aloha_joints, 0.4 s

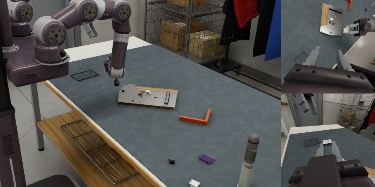R joints 0 65 21 104 -61 -87 -24, 455 10 207, 46 88 -13, 87 -42 26, 24. L joints 20 25 18 107 54 42 68, 448 197 291, 19 -52 -84, -75 -63 22, 55. Torso joints 802. Base. Camera -405 -1397 845, 53 72 -45, 81 -59 2
[0.345, 0.444, 0.320, 1.875, 0.947, 0.740, 1.188, 0.59, -0.008, 1.126, 0.371, 1.817, -1.059, -1.516, -0.421, 0.26, 0.802, 0.000, 0.000, 0.000]

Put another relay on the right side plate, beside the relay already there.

[0.247, 0.433, 0.318, 1.910, 1.106, 0.763, 1.418, 0.56, -0.060, 1.345, 0.297, 1.484, -1.219, -1.747, -0.445, 0.19, 0.802, 0.000, 0.000, 0.000]
